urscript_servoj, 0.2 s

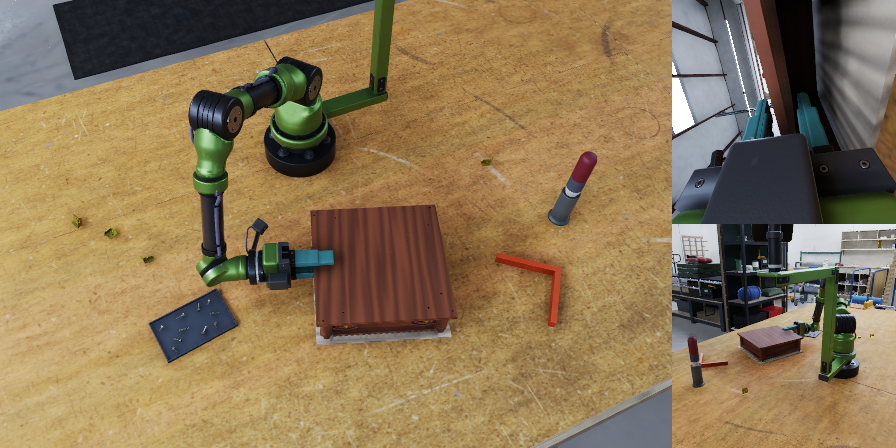R joints 51 57 6 102 24 116 -108, 364 -89 81, 35 94 0, 0 0 -100, 30. Camera 943 -341 1097, -53 24 -81, 41 91 1
servoj([0.8825, 0.9989, 0.1071, 1.7817, 0.4266, 2.0320, -1.8842])
rq_move(172)

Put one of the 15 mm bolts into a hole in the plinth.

servoj([0.9430, 1.0176, 0.1135, 1.7278, 0.3445, 2.0823, -1.8840])
